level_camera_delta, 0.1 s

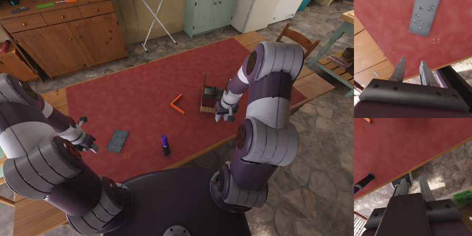R 232 667 425, 0 100 0, 99 0 13, 34. L -423 717 277, 0 100 -2, 99 0 -16, 38. Base. Camera 1672, 0 84 54, 100 0 0

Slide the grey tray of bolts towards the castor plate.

R499500500 L500500500500500500500 B491522500
